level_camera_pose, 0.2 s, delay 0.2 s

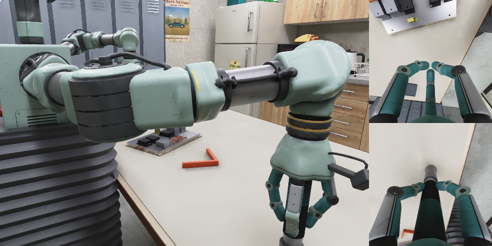R 183 276 396, 0 100 2, -100 0 -1, 27, tips 0 -22 146, 20 10 146, -16 13 145. L -244 211 1274, 0 100 0, -31 0 -95, 8, tips 0 12 147, 10 -6 146, -11 -6 146. Base. Camera 421, 0 27 96, 100 -1 0
R546569349500600502400500499027t500500500i500500500m500500500 L439553568500600500469500405008t500500500i500500500m500500500 B500500500

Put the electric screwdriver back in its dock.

R546569349500600501400500499021t500499500i501500500m499500500
